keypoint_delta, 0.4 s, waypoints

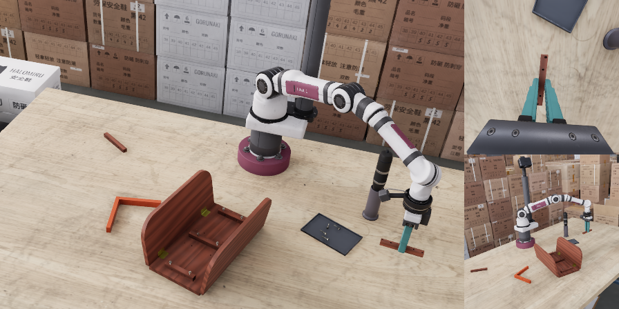R 530 1127 1175, 0 100 1, 35 -1 94, 12. Camera 1195, 4 59 81, 100 -7 0

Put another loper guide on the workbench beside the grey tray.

R457541494503499510496500487
